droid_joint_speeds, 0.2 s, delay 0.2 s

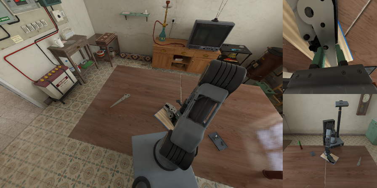R joints 41 33 134 1 13 124, 295 -198 58, -1 1 -100, 25 -97 -1, 33. Torso joints 518. Base. Camera 15 156 779, 61 -8 -78, -13 -99 0

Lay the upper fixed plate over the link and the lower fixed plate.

[0.01, 0.00, 0.01, 0.04, -0.02, -0.05, 1.00, 0.000, 0.000, 0.000, 0.00]
